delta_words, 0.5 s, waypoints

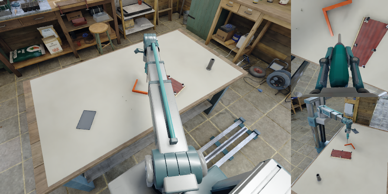R 17 680 767, -3 100 0, 44 1 90, 28. Base. Camera 902, 0 79 61, 100 0 0

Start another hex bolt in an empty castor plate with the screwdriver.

R right 100 down 9 away 193 tipaway 1 cw 14 tipleft 1 close 28
